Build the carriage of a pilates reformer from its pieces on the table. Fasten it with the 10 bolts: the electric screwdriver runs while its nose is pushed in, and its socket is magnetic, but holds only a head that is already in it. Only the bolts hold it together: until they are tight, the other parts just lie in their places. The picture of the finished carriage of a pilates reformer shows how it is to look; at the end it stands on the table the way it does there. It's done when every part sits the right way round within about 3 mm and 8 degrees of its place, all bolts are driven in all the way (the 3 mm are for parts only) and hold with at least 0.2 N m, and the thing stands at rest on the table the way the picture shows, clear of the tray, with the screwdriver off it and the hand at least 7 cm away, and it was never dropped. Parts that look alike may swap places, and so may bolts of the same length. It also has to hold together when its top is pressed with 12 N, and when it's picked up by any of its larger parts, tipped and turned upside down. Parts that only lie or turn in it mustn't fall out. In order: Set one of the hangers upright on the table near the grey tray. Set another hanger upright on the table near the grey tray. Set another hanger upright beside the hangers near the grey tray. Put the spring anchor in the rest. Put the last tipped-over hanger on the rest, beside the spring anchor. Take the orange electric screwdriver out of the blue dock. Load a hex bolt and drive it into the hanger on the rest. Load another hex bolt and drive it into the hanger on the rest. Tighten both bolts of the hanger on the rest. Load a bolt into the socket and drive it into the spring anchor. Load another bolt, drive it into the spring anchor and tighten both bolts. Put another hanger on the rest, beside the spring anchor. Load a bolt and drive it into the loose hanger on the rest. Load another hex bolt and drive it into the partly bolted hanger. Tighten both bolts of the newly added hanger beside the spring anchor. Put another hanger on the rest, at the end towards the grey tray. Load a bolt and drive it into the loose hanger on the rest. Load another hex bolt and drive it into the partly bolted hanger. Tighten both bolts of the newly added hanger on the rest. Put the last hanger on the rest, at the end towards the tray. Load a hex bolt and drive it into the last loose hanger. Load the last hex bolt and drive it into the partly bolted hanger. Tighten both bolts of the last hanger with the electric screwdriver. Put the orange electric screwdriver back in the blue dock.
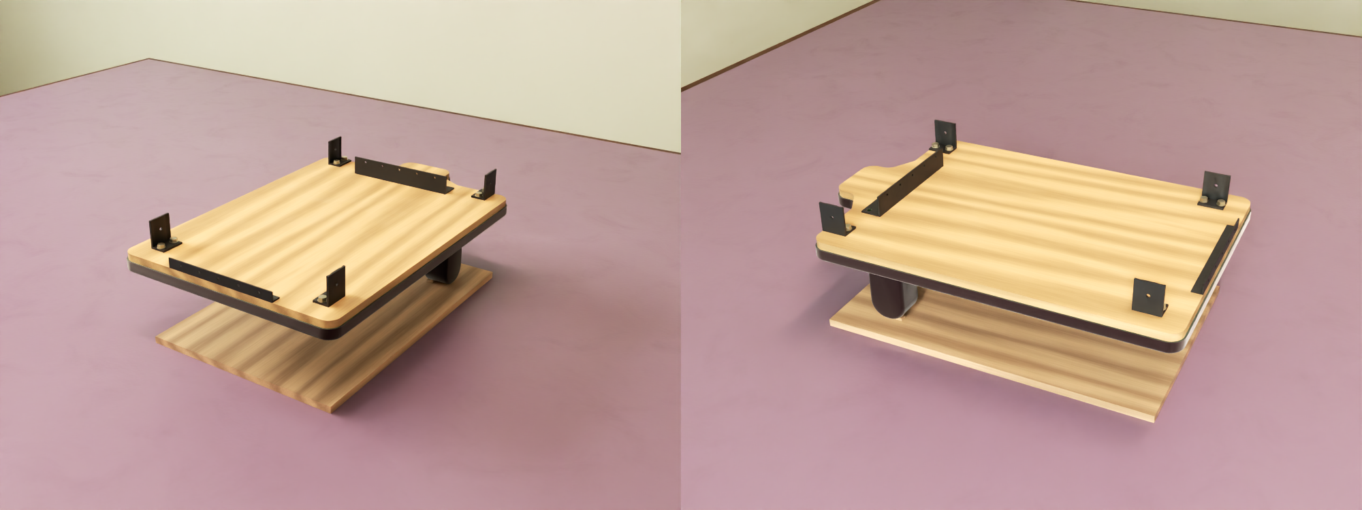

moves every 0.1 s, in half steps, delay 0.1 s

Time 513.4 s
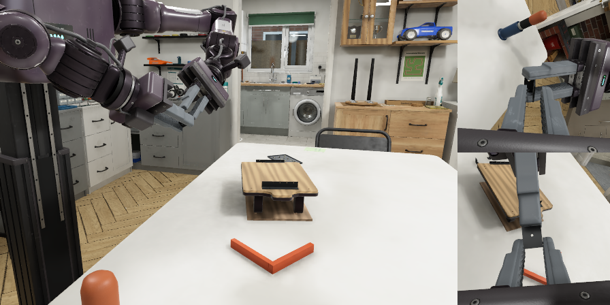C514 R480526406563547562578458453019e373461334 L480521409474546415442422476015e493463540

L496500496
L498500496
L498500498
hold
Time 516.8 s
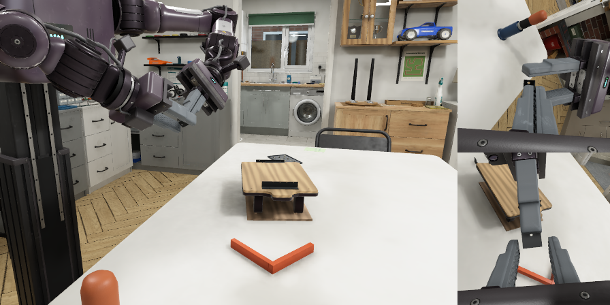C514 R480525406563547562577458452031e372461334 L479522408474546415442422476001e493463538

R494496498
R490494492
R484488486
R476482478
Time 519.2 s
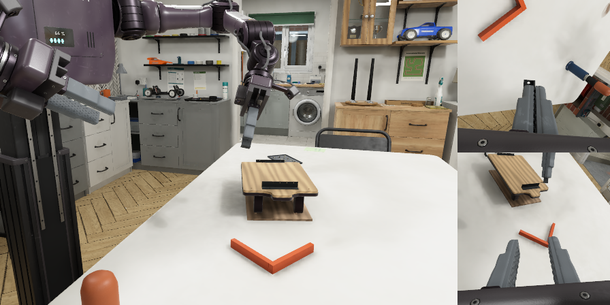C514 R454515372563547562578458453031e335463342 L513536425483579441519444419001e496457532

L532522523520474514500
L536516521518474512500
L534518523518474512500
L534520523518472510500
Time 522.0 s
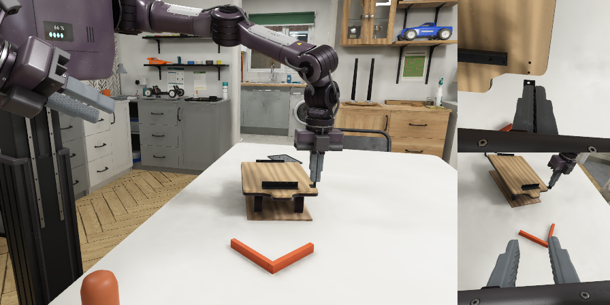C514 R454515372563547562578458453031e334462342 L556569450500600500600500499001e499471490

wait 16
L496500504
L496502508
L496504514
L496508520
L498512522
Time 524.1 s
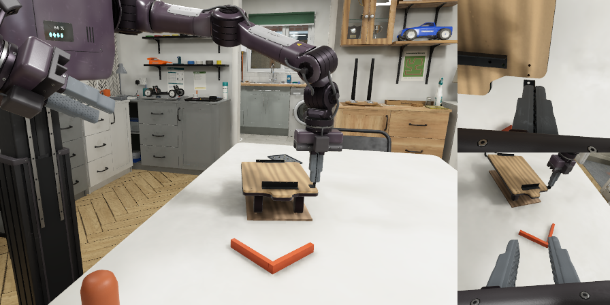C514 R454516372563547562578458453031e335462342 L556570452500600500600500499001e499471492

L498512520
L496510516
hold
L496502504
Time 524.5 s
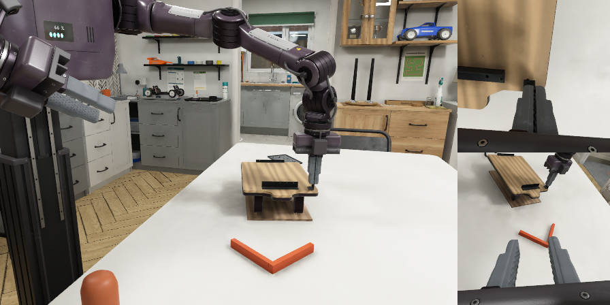C514 R454515372563547562578458453031e335462342 L556572455500600500600500499001e499472494

hold
hold
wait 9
L496500502
hold
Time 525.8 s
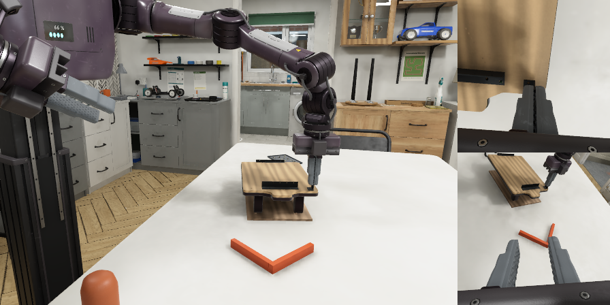C514 R454515372563547562578458453031e335462342 L556573455500600500600500499001e499472494

L496500502
hold
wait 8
L498498502500500500514
L498498502500500500509
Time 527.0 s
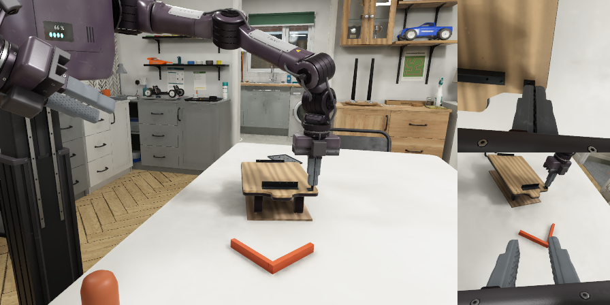C514 R454515372563547562578458453031e335462342 L556573455500600500600500499001e499473493

hold
L496498504
hold
hold
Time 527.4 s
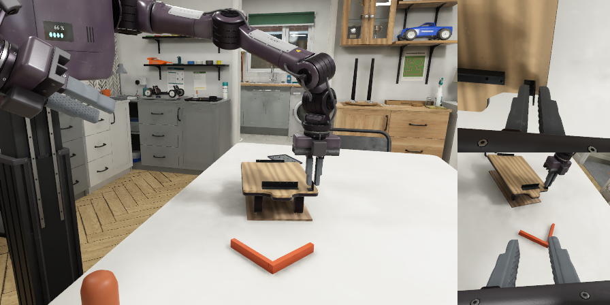C514 R454515372563547562578458453031e335462342 L556573455500600500600500499010e499472493

hold
L496492502
L496480504
L496464504
L496454504
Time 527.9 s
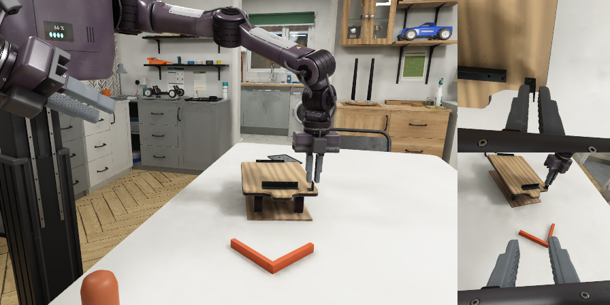C514 R454516372563547562578458453031e335462342 L556569455500600500600500499010e500470496

L496454502
L496464504
L496482504
hold
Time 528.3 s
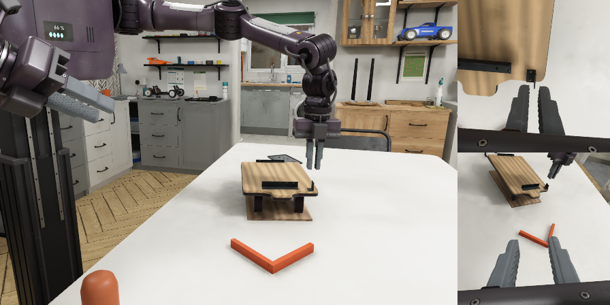C514 R454515372563547562578458453031e335462342 L556562455500600500600500499010e501466498

L498500502
hold
hold
hold
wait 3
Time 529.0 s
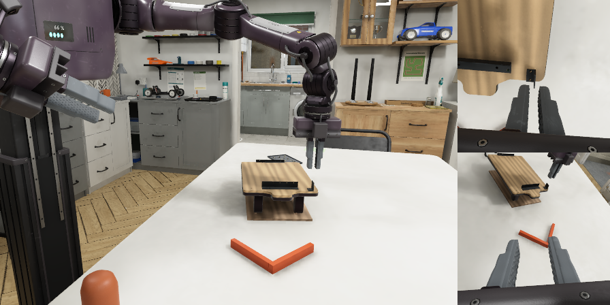C514 R454515372563547562578458453031e335462342 L556562455500600500600500499010e501466498

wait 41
R498498500
R500496498500502504500
R502492490500506512530
R506490482500508518500
R510492474500512524500
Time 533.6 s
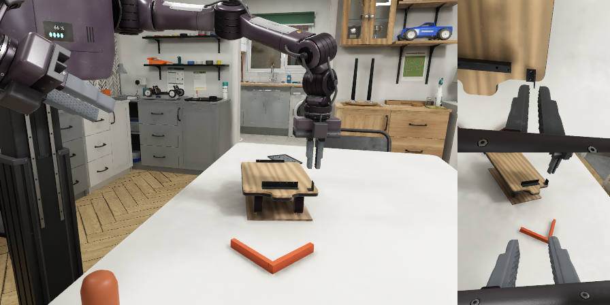C514 R455514370561552560579465450031e336462341 L556562455500600500600500499010e501466498

R511496466499514530500
R511498462499516532500
R513504460499518532500
R513508458499518532500
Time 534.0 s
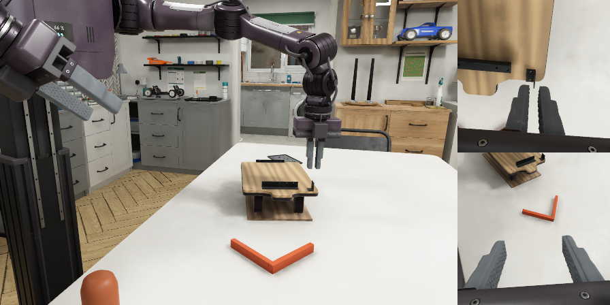C514 R458515361554565553578483440061e344459338 L556562455500600500600500499010e501466498

R513510458497518530500
R513512458497520530500
R511514458497522530500
R511514458494522528500
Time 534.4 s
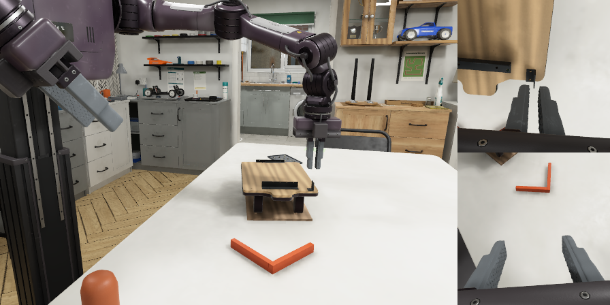C514 R461517352546576545572498430061e352456336 L556562455500600500600500499010e501466498

R509516458494522528500
R511516458492524528500
R511516458492524526500
R511518460492524526500e564478503
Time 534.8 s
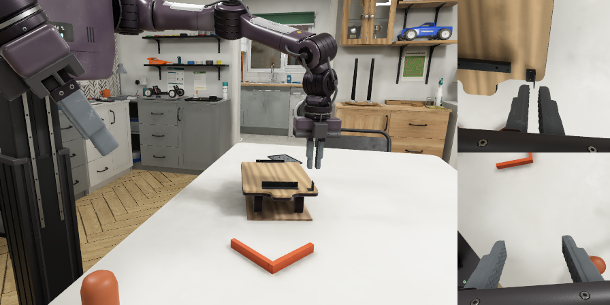C514 R464521341534588533555510417061e366451335 L556562455500600500600500499010e501466498

R509518460490524526500
R509518460490526524500
R509522458490526522500
R507524460488526522500
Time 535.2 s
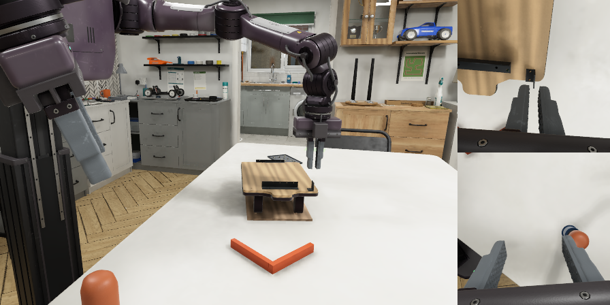C514 R466525333524594523538513409061e376448336 L556562455500600500600500499010e501466499

R507526462486526522500
R509528464486528520500
R507528466486528520500
R505528470486526518500
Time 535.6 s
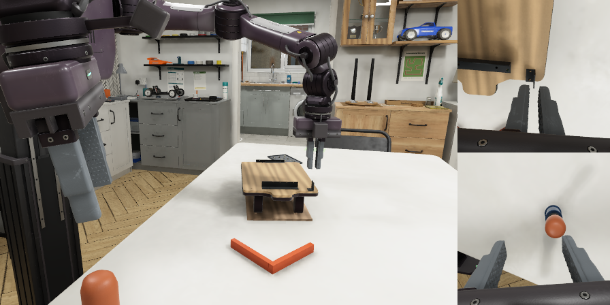C514 R469532323509599509514508401061e392448340 L556562455500600500600500499010e501466499

R504528476486522514500
R502526484488518512500
R498518492492512508500
R498508496496506504500
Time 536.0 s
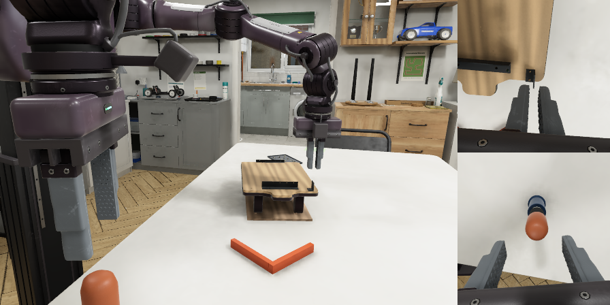C514 R470538319501600501501501400061e400450343 L556562455500600500600500499010e501466499

R496502498498504502500
hold
hold
hold
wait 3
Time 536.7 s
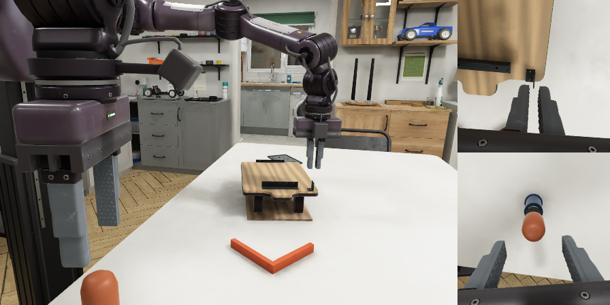C514 R470538318500600500498500400061e402450344 L556562455500600500600500499010e501466499

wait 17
R496500502500500500488
R496508502
R498518502500500500484
R498532502
R496546502 L496498502
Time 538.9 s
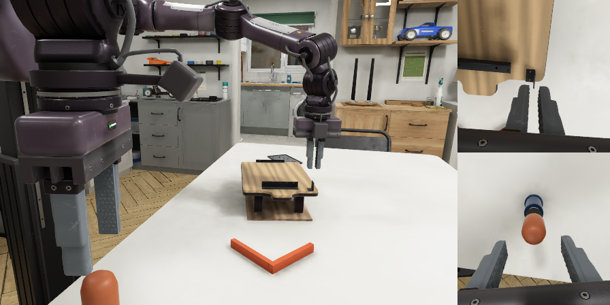C514 R470543318499600500498500400045e402452344 L556562455500600500600500499010e501466499

R496560500
R496564500
R498566502
R500564504
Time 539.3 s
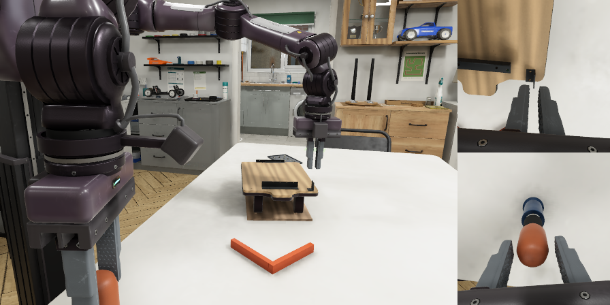C514 R470557318499600500498500400045e405460344 L556562455500600500600500499010e501466499

R498554504
R496544502
R496530502
R496518502
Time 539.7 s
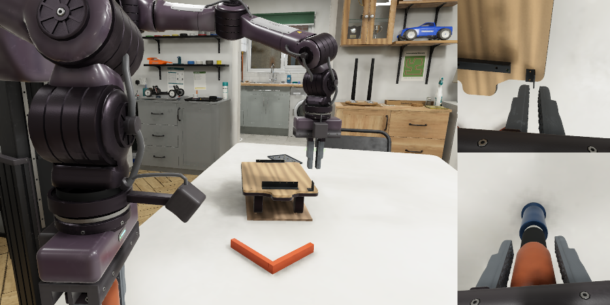C514 R470567318499600500498500400045e407466346 L556562455500600500600500499010e501466499

R498508502
R496506502
hold
R496506502
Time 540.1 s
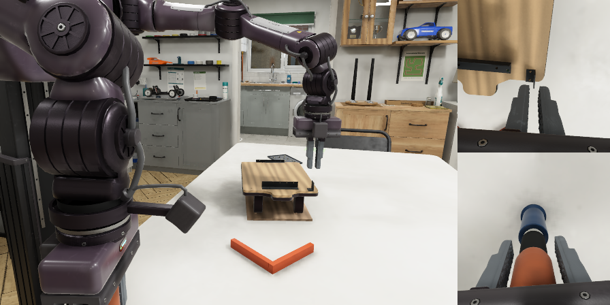C514 R470568318500600500498500400045e407467346 L556562456500600500600500499010e501466499

hold
R494506502500500500460
R494506502500500500460
R494506502500500500460
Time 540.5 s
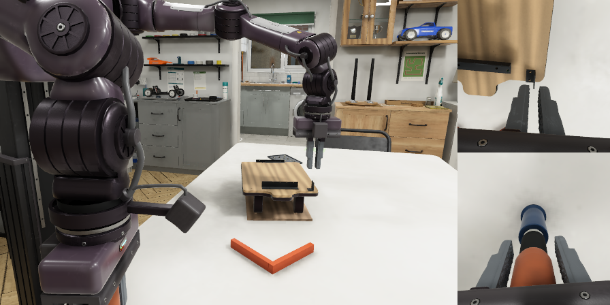C514 R470568318500600500498500400045e407467346 L556562455500600500600500499010e501466498

hold
hold
R494506502500500500463
hold
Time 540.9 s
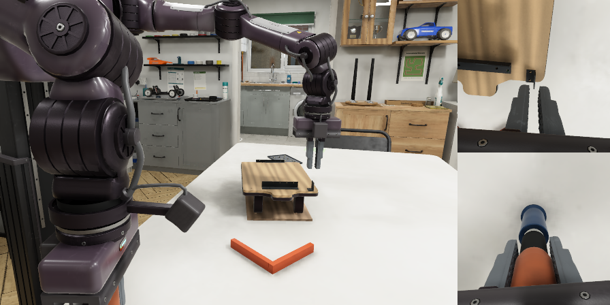C514 R470568318500600500498500400034e407467346 L556562456500600500600500499010e501466498

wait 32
R494504500
R494500502
R496488500
R496472500
R496448500
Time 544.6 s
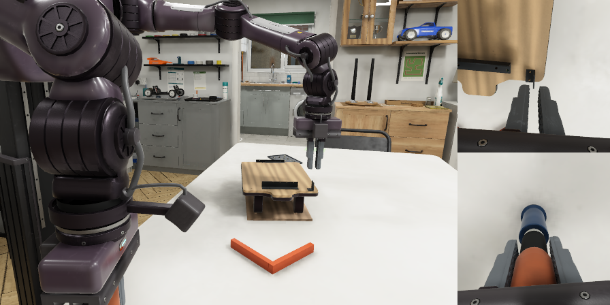C514 R470568318500600500498500400034e407466346 L556562455500600500600500499010e501466499

R496430504
R496418504
R496412504
R496418502
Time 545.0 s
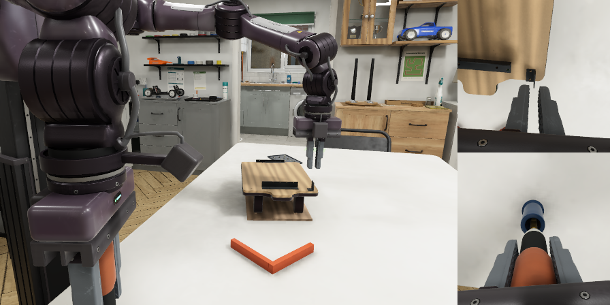C514 R470552318500600500498500400034e402456343 L556562455500600500600500499010e501466499

R496426502
R496444502e510470508
R496462502
R496480504
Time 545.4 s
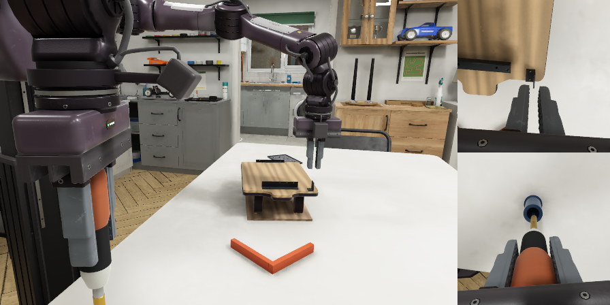C514 R469538318500600500498500400034e401449343 L556562455500600500600500499010e501465498

R498492504
hold
hold
hold
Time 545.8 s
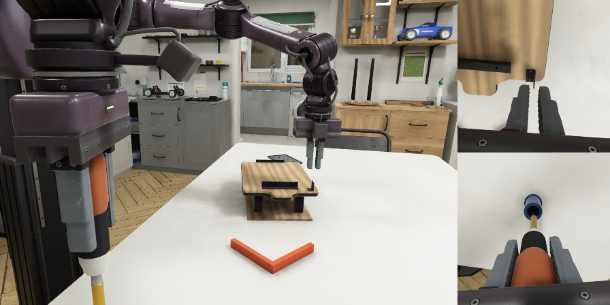C514 R470537318500600500498500400034e401449343 L556562455500600500600500499010e501465498

R496496502
hold
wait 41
R496490502
R496478502
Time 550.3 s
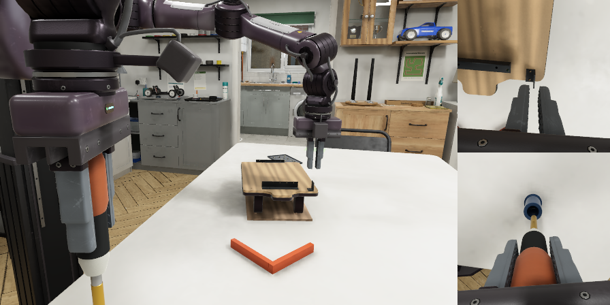C514 R470537318500600500498500400034e401449343 L556562455500600500600500499010e501465498

R498466504
R498460504e514476514
R498460504
R496466504
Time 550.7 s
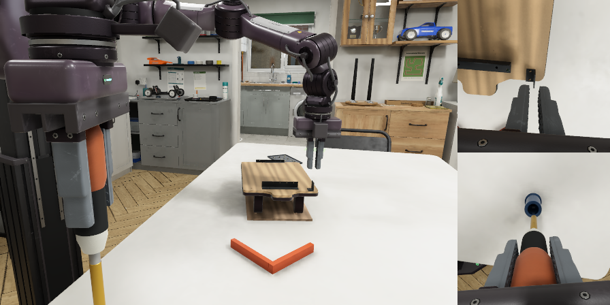C514 R470530318500600500498500400034e401445344 L556562455500600500600500499010e501465499

R496478502
hold
hold
hold
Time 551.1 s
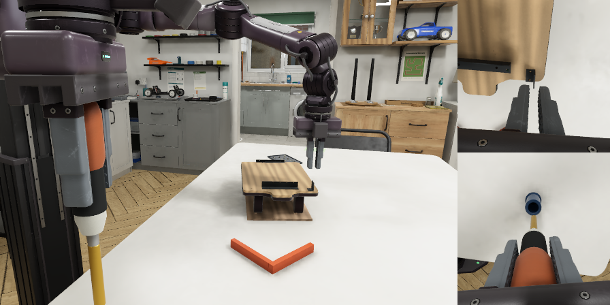C514 R470527318500600500498500400034e401443345 L556562455500600500600500499010e501465499

hold
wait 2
B500501500
B500506502
B500513505
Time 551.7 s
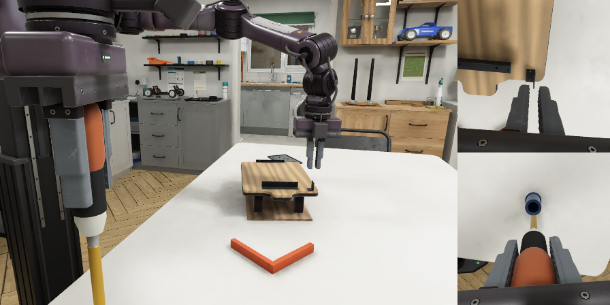C514 R470527318500600500499500400034e401443346 L556562456500600500600500499010e501465500

B500522508
L500500510498500500500 B501531512
B501538515
B500544517
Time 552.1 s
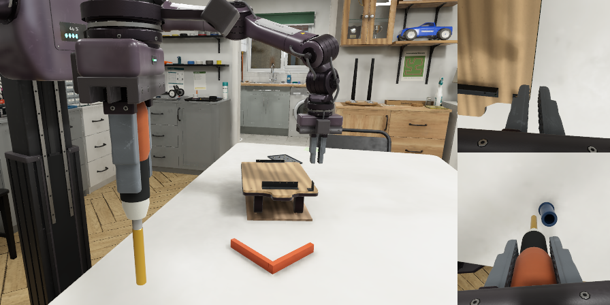C514 R482527332500600500502500400034e412443357 L563562473500600500600500502010e507465515

B500550519
B500555520
B500559522
B500562523
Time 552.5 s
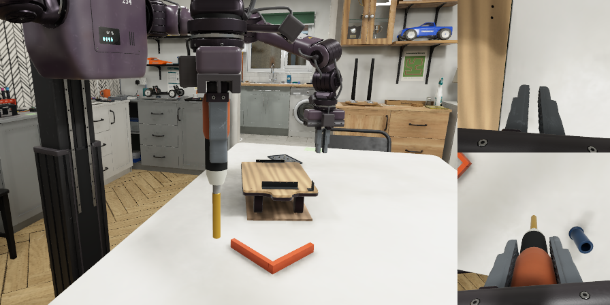C514 R499527355500600500507500400034e426443373 L573562500500600500600500507010e513465535

B500563524
B499563524
B499563524
B500561522
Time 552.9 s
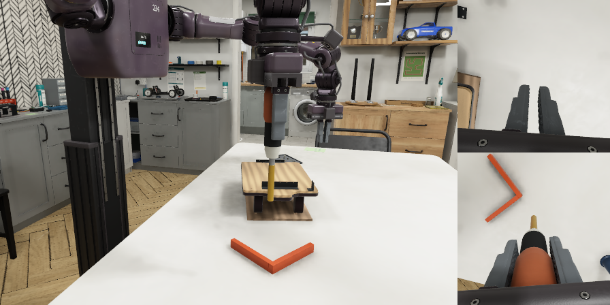C514 R524527393500600500516500401034e451443408 L586562543500600500599500516010e524465577

B500557521
B500553520
B500548518
B501542516
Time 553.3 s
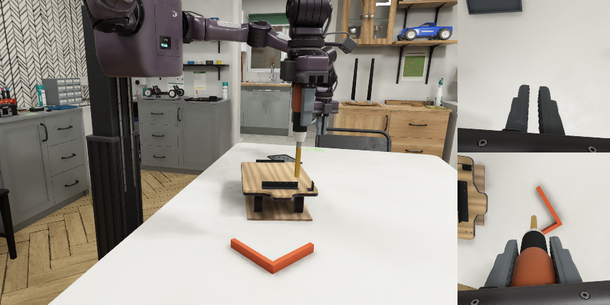C514 R541527423500600500521500402034e467443432 L593562576500600500598500522010e529465606

B501535513
B500528510
B500519507
B500511505
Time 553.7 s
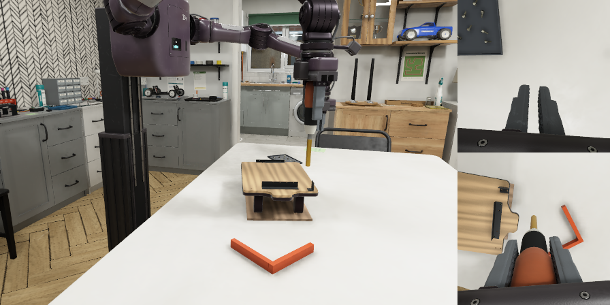C514 R548527438500600499525500403034e474443444 L596562593500600499597500525010e531465619

hold
hold
hold
hold
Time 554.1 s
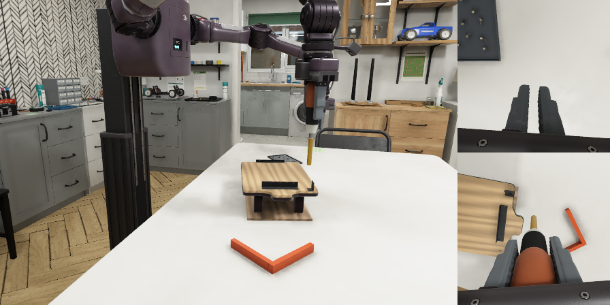C514 R549527439500600500525500403034e475443447 L596562595500600500597500525010e531465623

hold
hold
hold
hold
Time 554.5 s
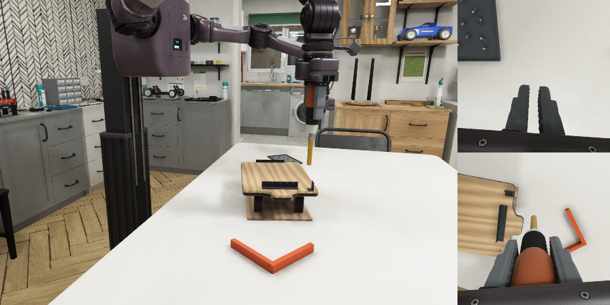C514 R549527440500600500525500403034e476443447 L596562595500600500597500525010e531465623

hold
hold
hold
hold
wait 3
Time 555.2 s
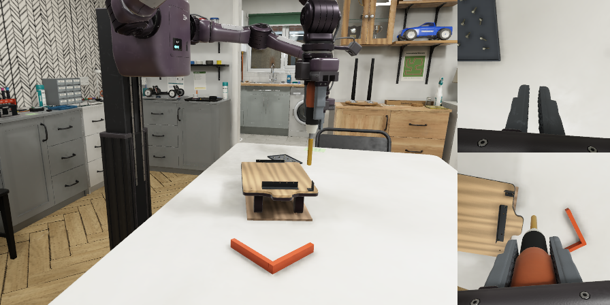C514 R549527440500600500525500403034e476443447 L596562595500600500597500525010e531465623

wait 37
L490498502500502500500
L480498504500504500510
L468502507500506500500
L454508509500508500500
L442518511500512500500
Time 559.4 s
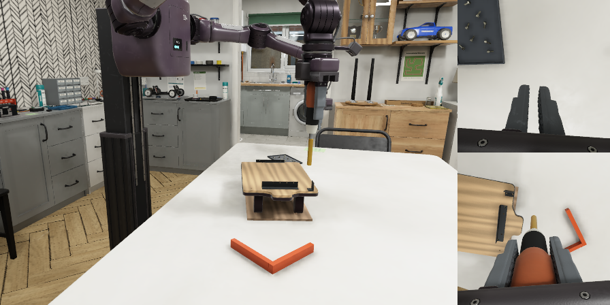C514 R549527440500600500525500403034e476443447 L592562596500600500597500523010e530465627

L436530511500514500500
L436540511500514500500
L438546509500514500500
L444550509498516500500
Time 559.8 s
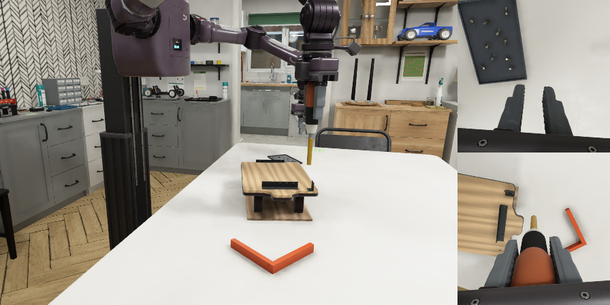C514 R549527440500600500525500403034e476443447 L580569598500600500599500513020e526466638

L448554509498516500500
L458554507500514500500
L468548505500510500500e502518492
L478536502500508500500
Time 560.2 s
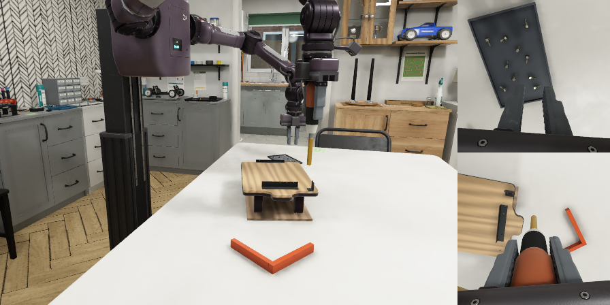C514 R549527440500600500525500403034e476443447 L569581600500600500600500501020e523471643

L488524500
L494512502500502500500
L496502502
R496496502
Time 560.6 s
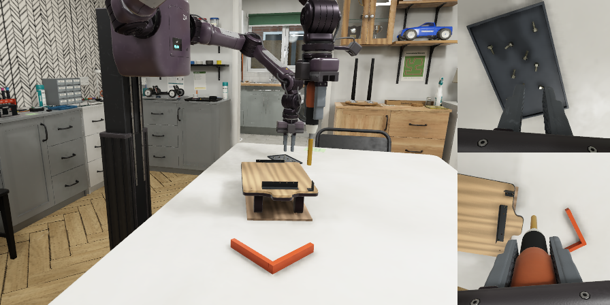C514 R549527440500600500525500403034e476443447 L566587600500600500600500497020e523473643

hold
hold
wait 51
L498502502500500500489
L498508504
